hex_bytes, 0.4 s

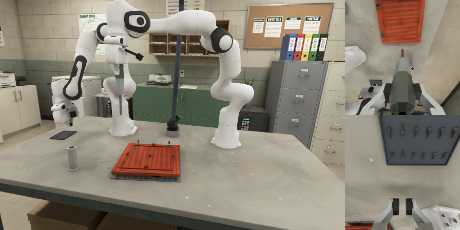R -644 402 1214, 17 99 -2, 9 0 100, 11. L -236 47 909, 0 100 0, -5 0 -100, 34. Camera 494, 1 25 97, 100 -3 0

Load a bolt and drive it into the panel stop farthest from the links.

A5C96B8E180E9A0816DC4800800800800800800FFF
